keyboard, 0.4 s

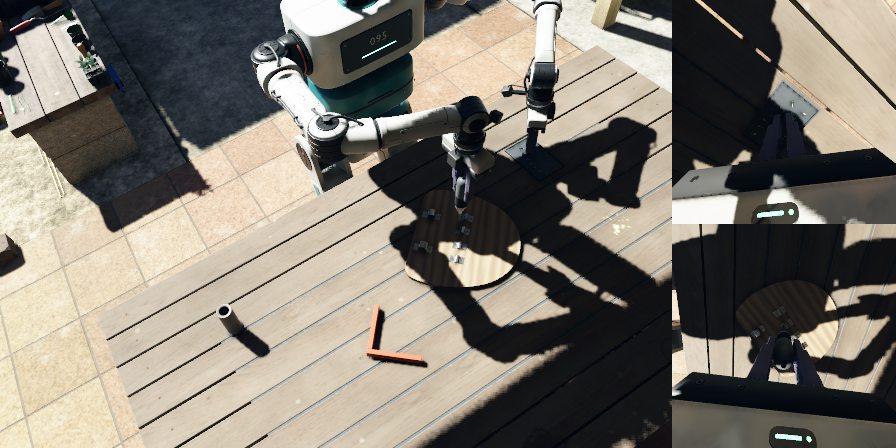R 185 1103 851, 0 100 0, 51 0 -86, 31. L 420 1248 1109, 4 100 -1, 21 1 98, 9. Base. Camera 1287, -10 81 57, 99 12 0

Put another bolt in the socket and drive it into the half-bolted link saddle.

R> d2 s1 x10
